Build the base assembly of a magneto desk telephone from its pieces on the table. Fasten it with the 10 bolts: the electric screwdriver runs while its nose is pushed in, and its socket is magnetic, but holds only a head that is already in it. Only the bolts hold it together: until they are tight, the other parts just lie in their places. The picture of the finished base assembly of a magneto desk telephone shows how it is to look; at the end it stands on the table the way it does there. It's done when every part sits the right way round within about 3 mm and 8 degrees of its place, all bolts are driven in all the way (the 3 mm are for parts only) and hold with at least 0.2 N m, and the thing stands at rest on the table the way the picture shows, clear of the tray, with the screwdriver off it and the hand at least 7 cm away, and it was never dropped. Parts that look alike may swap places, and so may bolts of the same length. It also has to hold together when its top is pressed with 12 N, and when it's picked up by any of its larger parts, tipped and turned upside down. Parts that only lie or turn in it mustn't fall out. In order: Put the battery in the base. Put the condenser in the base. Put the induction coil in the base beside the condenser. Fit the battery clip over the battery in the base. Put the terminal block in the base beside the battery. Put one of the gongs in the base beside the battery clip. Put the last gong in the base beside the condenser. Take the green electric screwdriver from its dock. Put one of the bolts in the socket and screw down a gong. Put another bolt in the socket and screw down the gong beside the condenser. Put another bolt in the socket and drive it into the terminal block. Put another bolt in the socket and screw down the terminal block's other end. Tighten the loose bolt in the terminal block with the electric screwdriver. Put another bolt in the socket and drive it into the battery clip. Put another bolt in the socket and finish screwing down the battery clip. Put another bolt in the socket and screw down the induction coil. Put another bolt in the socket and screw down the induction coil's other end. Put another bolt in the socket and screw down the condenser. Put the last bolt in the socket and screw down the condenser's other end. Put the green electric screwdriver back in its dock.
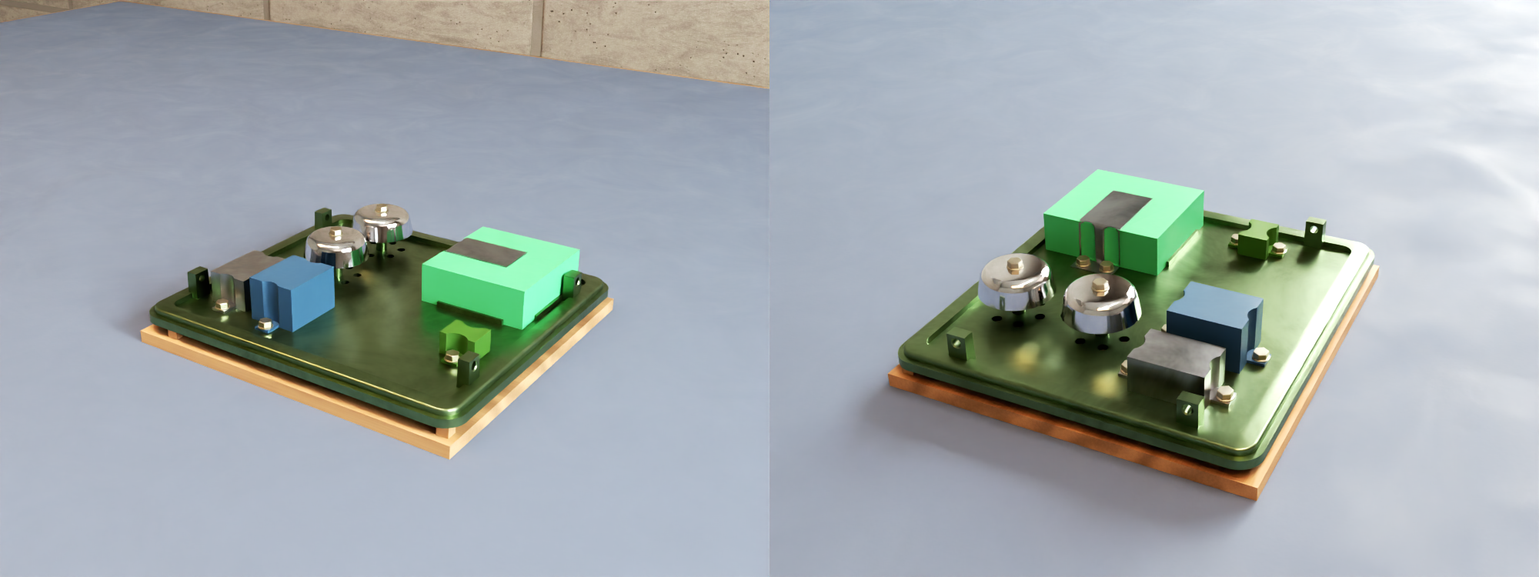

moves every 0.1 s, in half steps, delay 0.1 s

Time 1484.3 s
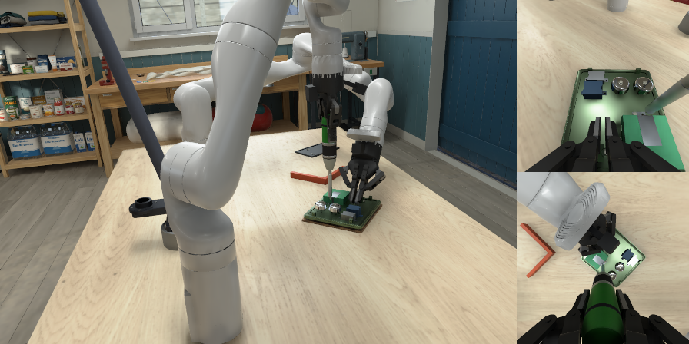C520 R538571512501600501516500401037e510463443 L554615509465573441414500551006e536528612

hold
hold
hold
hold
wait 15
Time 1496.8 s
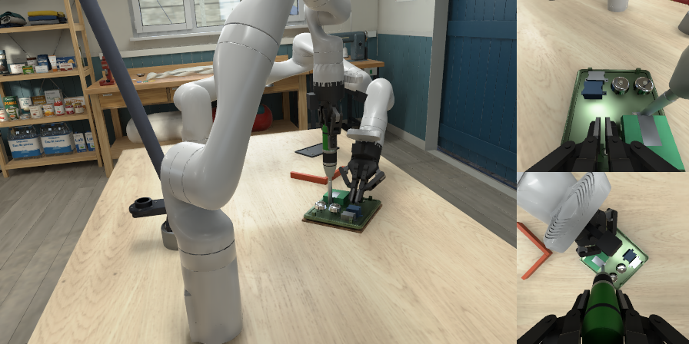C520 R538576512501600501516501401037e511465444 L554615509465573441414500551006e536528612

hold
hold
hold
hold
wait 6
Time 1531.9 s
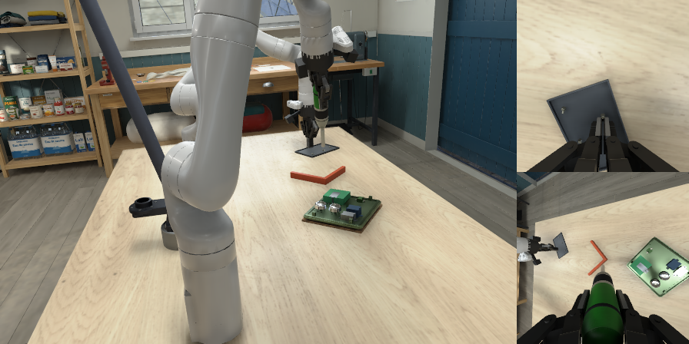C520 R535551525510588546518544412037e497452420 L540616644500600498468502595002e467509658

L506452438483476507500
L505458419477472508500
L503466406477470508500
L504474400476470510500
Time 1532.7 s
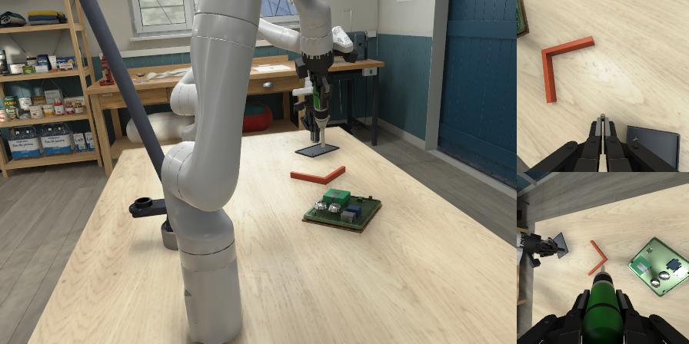C520 R535551525510588546518544412037e497452420 L541602606494594467429519568002e474503653

L500488395477472517500
L500488398477472517500
L499488397479472518500
L500486398478472520500
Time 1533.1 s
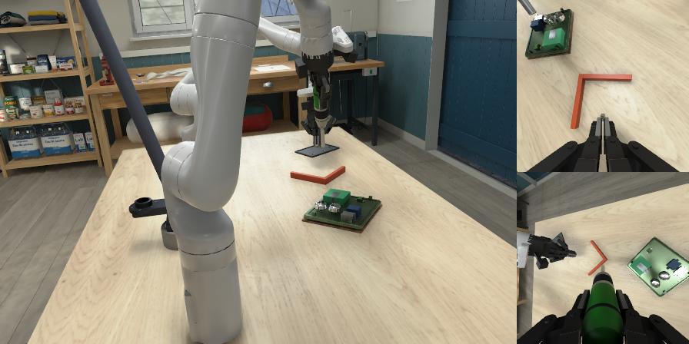C520 R535551525510588546518544412037e497452420 L541599584490587452414517549002e480504651

L499484397480474521500
L499484400479474523500
L498482402480476521500
L495480411482478520500e523518499
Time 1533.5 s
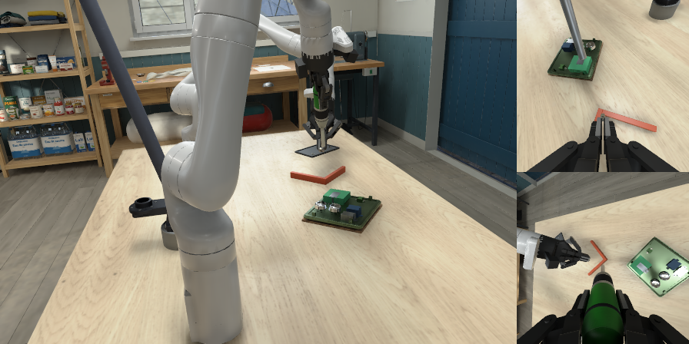C520 R535551525510588546518544412037e497452420 L540596565487579440406509532002e486504649

L494478426484482517500
L494480444488486514500
L498486465491492509500
L499492481495496504500
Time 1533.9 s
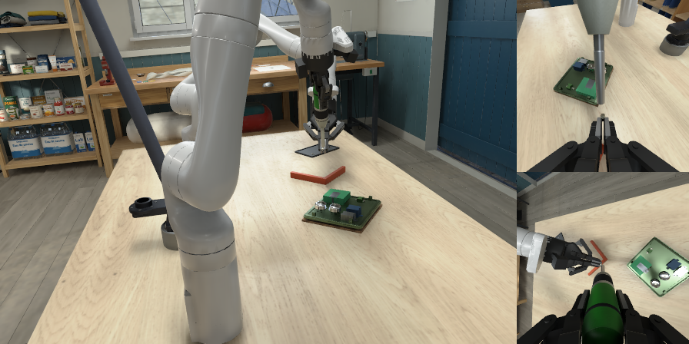C520 R535551525510588546518544412037e497452420 L539591550486570430402500520002e491507648

L499496493
L499496497
hold
hold
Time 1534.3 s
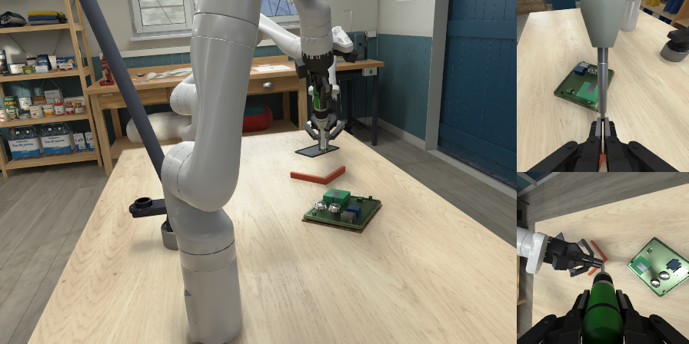C520 R535551525510588546518544412037e497452420 L539591549486570430402499519002e491507648

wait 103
L500498500
L499496497
L499496497498500499500
L499496497
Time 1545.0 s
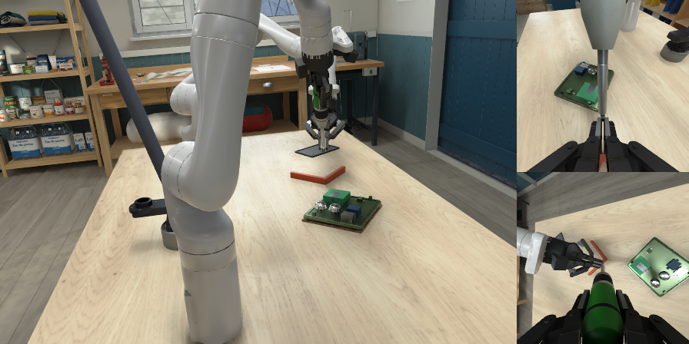C520 R535551525510588546518544412037e497452420 L539590548486570430402500519002e491506648

L501496498
L499496497
L499496497
L499496497
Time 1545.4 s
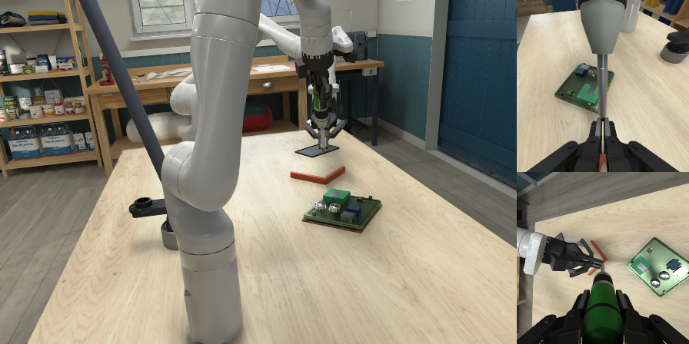C520 R535551525510588546518544412037e497452420 L539589548486569429402500519002e490506648

L501496498
hold
hold
hold
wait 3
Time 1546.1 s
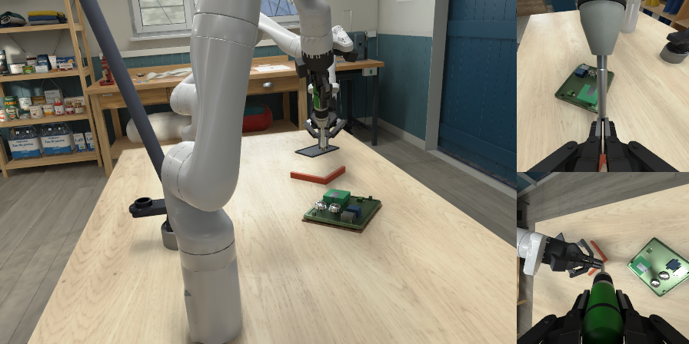C520 R535551525510588546518544412037e497452420 L539589548486570429402500519002e490506648

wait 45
L502498501
L503498499
L503498499
L501498498
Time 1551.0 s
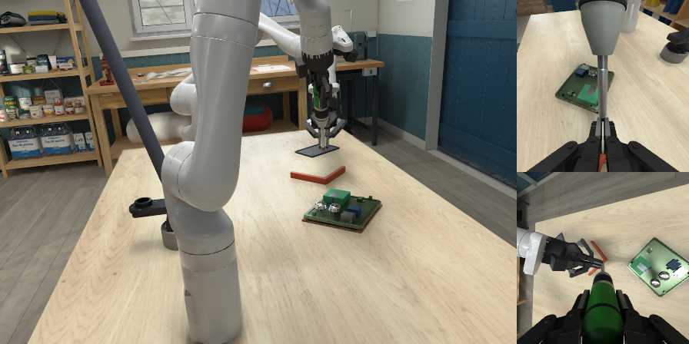C520 R535551525511588546518544412037e496452420 L539589548486570429402500519002e491506648

L501494498
L500492496
L500492496
L498492495
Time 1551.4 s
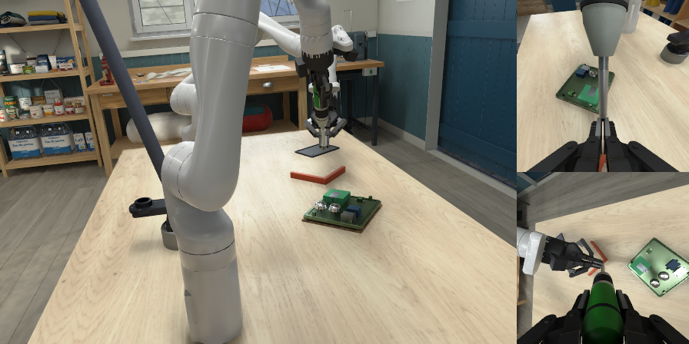C520 R535550524511588546518544412037e496452420 L539588547487570430402500519002e490505647

hold
hold
hold
L500496496
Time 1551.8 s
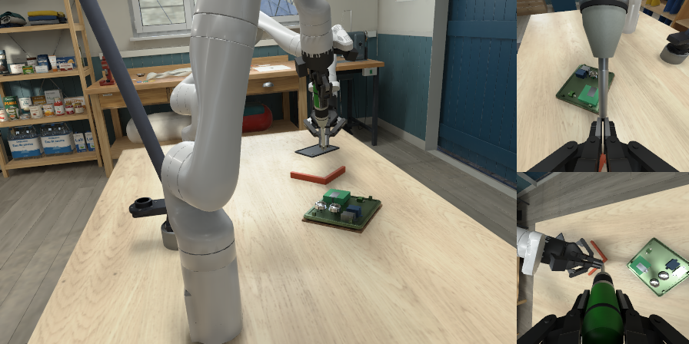C520 R535550524511588546518544412037e496452420 L539588547487570430402500519002e490505647

hold
L499500497
L498502499
L498502499
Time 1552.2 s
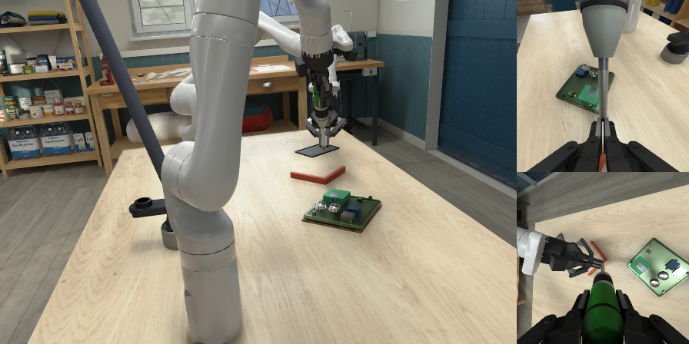C520 R535550524511588546518544412037e496452420 L539588547487570430402500519002e491505647

L498500499
hold
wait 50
L500494496
L500492496
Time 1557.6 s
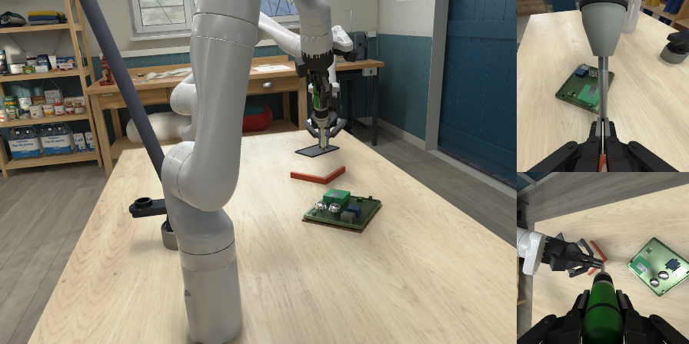C520 R535550524510588546518544412037e496452420 L539589547487570430402500519002e490505647

L500490496
hold
hold
L498494495
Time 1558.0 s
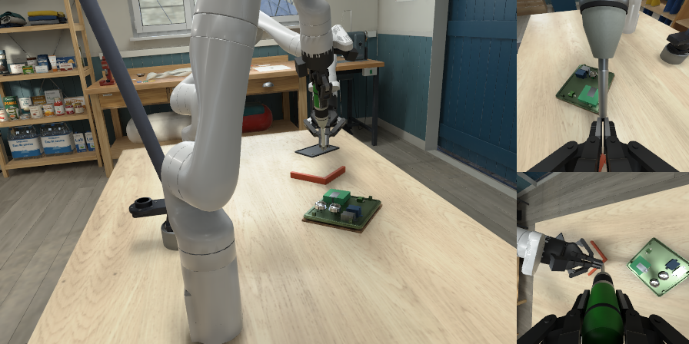C520 R535550524511588546518544412037e496452420 L539588547487570430402500519002e490505647

hold
hold
L499498497
L501502498
L500504500
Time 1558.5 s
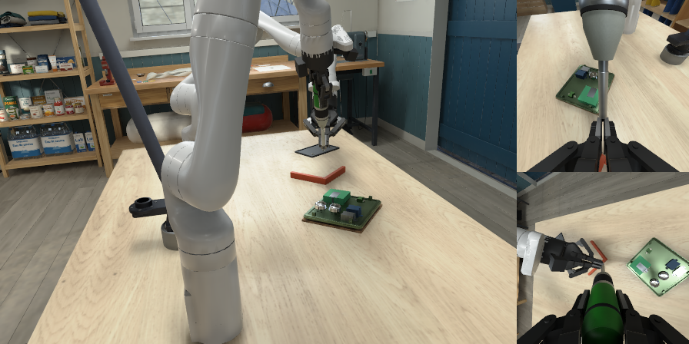C520 R535550524510588546518544412037e496452420 L539588547487570430402500519002e490505647

L500502500
L500502500
L500500500
hold
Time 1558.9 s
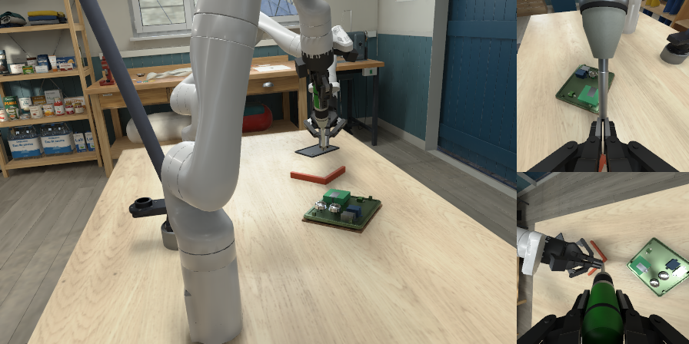C520 R535551524511588546518544412037e496452420 L539588547487570429402500519002e491506647

hold
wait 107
L501502498500500500514
L501502498500500500508
L498500499
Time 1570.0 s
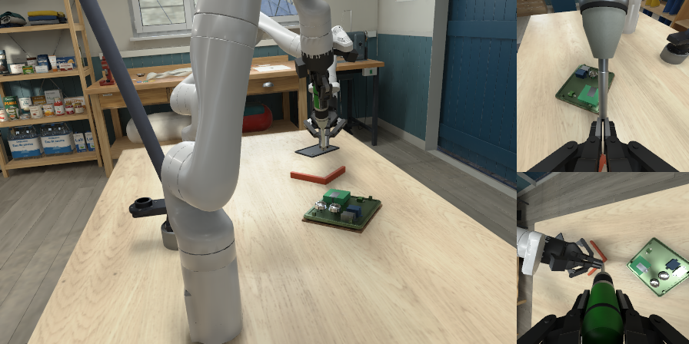C520 R535551525511588546518544412037e496452420 L539589547487570429402500519006e491506647

hold
hold
hold
hold
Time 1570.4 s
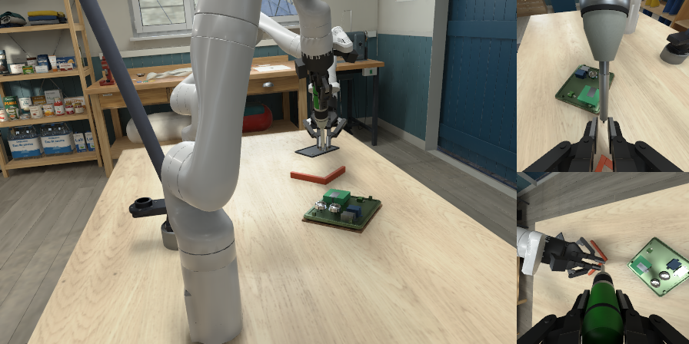C520 R534551525510588546518544412037e497452420 L539589547486569429402500519014e491506647

L502500505
R502498496500500500500 L504498509500502500500
R504498488496500500500 L508494511500504500500
R508500477490500501500 L512492507500510500500
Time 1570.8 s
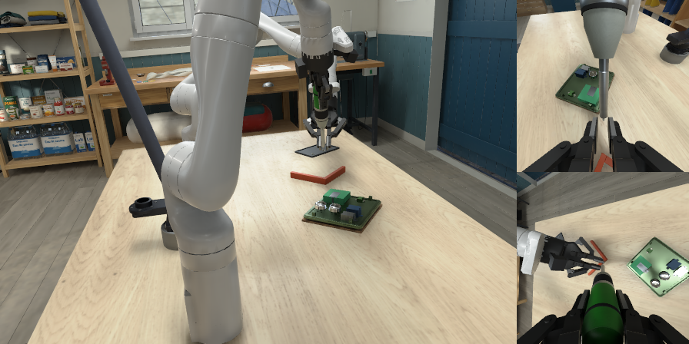C520 R535551524510588546518544412037e497452420 L540588548486569429402500520014e491506648

R514500462485500503500 L520494493500518500500
R521506443479500505500 L525502470502526501494
R527514428472500505500 L528510440502532501500
R528524422468500505500 L529518416502536501500
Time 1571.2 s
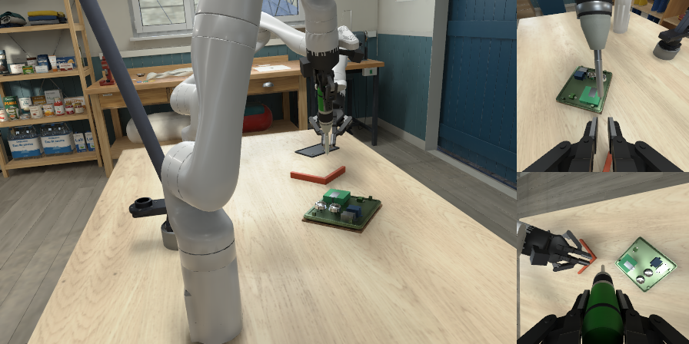C520 R538552515508594534517532407037e498452421 L544588545476570432406500533014e504510641

R527538424467500507500 L529524404502540501500
R527548433468500505500 L526530401499540502500
R523556449470500504500 L522536400498538504500
R515554467478500504500 L518544403498538504500
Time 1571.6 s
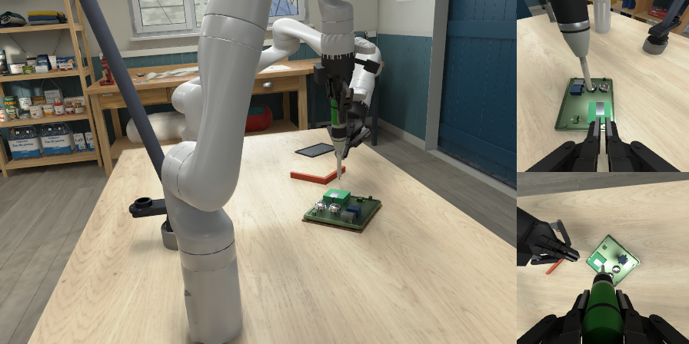C520 R544561500504599511516510402037e505456427 L550593525457569442419499558006e529520619

R509548484485500503500 L515548408496538503500
R506536494490500501500 L514554423496534503500
R501522498 L511556442496528503500
R500510500 L506554460496522503500
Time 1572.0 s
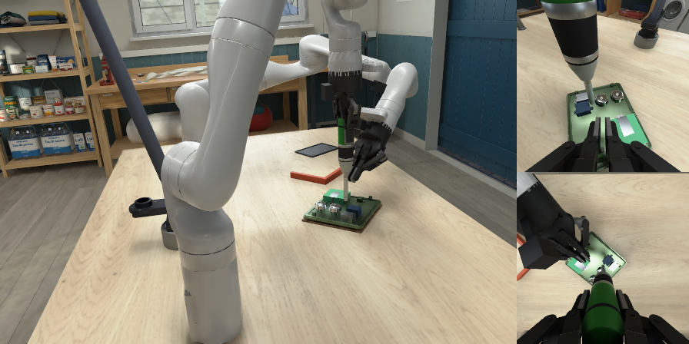C520 R545569497501600501516501401037e509459432 L553602509443567452435499576006e542531600

L502550479497514501500
L502540492497506501500
L503530499
L500522500
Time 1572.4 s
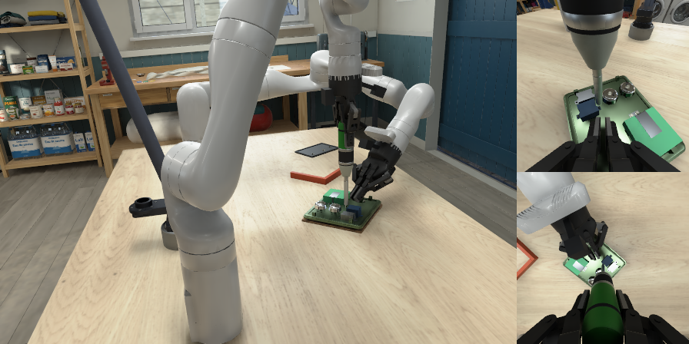C520 R545571497502600501516500401037e509459433 L554612504437564457444500583006e547541588

L500514500
L499510502
L502508501
L502506501
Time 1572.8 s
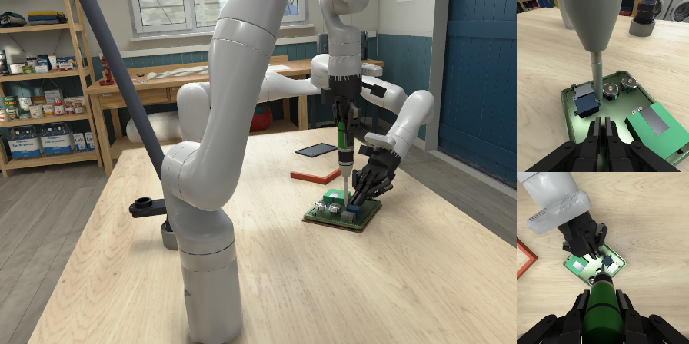C520 R545571497502600501516500401037e509459433 L554615504437564457444500583006e547543588

hold
hold
hold
hold
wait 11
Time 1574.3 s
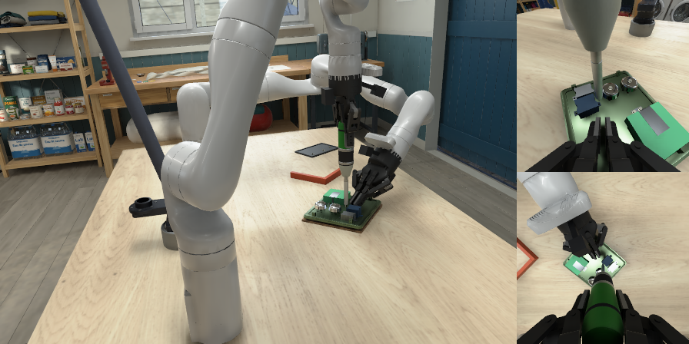C520 R545571497502600501516500401037e509459433 L554615504436564457444500583006e547543588

hold
hold
hold
hold
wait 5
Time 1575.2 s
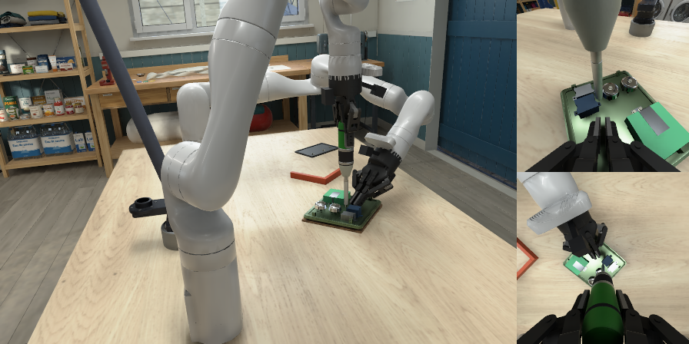C520 R545571497502600501516500401037e509459433 L554615504436564457444500583006e547543588

hold
hold
hold
hold
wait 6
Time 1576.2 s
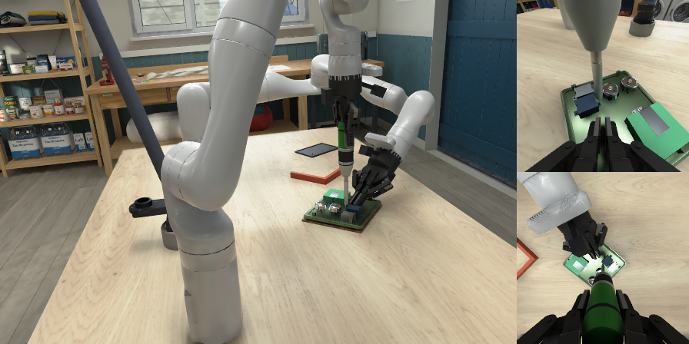C520 R545571497502600501516500401037e509459433 L554615504436564457444500583006e547543588

hold
hold
hold
hold
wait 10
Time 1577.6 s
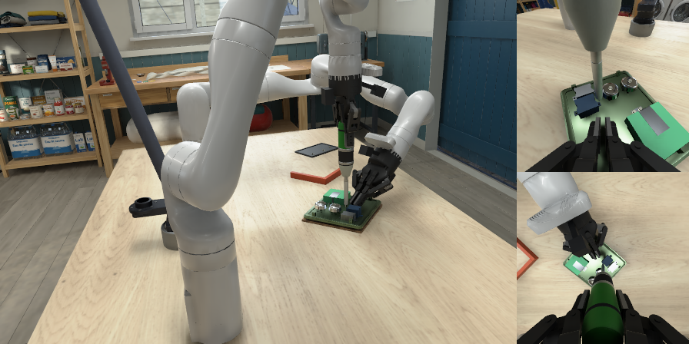C520 R545571497502600501516500401037e509459433 L554615504436564457444500583006e547543588

hold
hold
hold
hold
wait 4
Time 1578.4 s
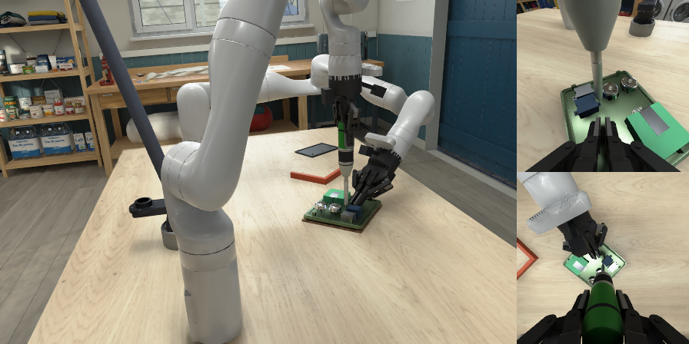C520 R545571497502600501516500401037e509459433 L554615504436564457444500583006e547543588

hold
hold
hold
hold
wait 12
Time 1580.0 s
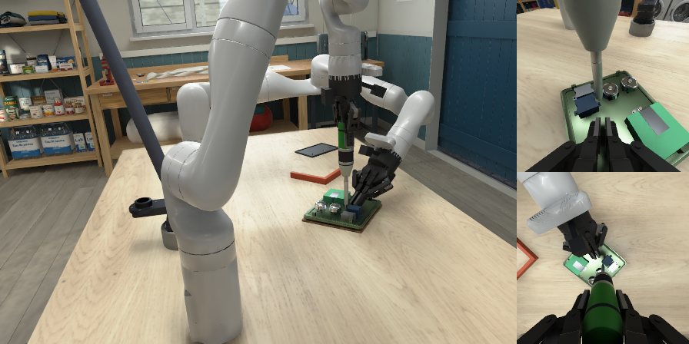C520 R545571497502600501516500401037e509459433 L554615504436564457444500583006e547543588

hold
hold
hold
hold
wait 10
